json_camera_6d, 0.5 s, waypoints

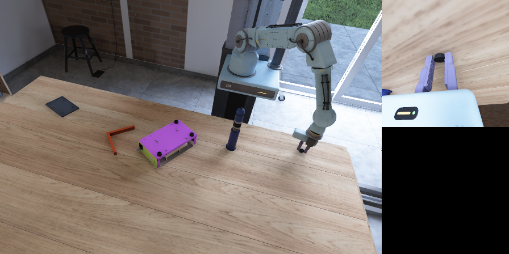R 526 106 1116, -12 77 63, 86 40 -32, 20. Base. Camera 825, 7 -72 -69
{"arm": {"position": [0.526, 0.106, 1.116], "rotation": [0.501, -0.503, 0.704, 0.857, 0.401, -0.323], "gripper": 0.020}, "base": [0.000, 0.000, 0.000]}

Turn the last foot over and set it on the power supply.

{"arm": {"position": [0.525, 0.106, 1.110], "rotation": [0.490, -0.825, 0.282, 0.858, 0.398, -0.326], "gripper": 0.016}, "base": [0.000, 0.000, 0.000]}
